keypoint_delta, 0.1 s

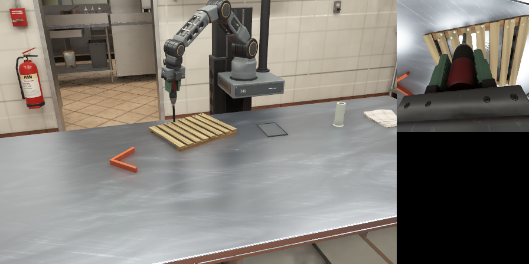R -130 446 1558, -10 99 12, 81 1 58, 35. Base. Camera 638, -1 40 92, 100 2 0

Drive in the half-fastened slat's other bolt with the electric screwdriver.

R511501510498497499483501489 B500500500
